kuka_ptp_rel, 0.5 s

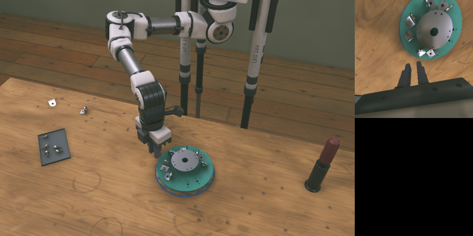R joints 58 100 -91 102 -81 87 -106, 744 -62 94, 1 0 -100, 51 86 0, 16. Torso joints 547. Base. Camera 1332 214 869, -68 -23 -70, -31 95 -1

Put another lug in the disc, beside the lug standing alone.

PTP_REL {A1 15.29, A2 1.57, A3 -1.09, A4 4.76, A5 1.19, A6 -2.00, A7 28.86}
